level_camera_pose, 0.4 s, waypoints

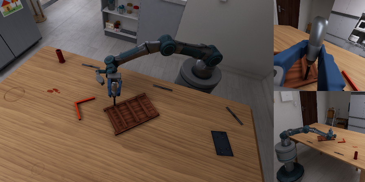R -82 724 529, 9 6 -99, -100 0 -9, 29. Base. Camera 887, 7 79 61, 100 -9 0
R479681382509506401400500491029 B500500500

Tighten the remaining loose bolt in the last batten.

R480682382510507401400501491000
